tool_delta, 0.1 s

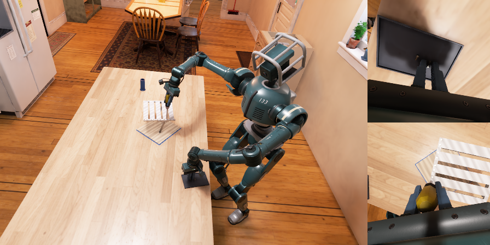R -24 905 1260, -25 96 -16, -54 0 84, 28. L 143 1164 885, 0 100 0, -95 0 -32, 12. Base. Camera 1180, 6 64 76, 100 -9 0

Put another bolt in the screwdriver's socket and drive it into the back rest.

R500500499500500500487 L510501501 B500500500
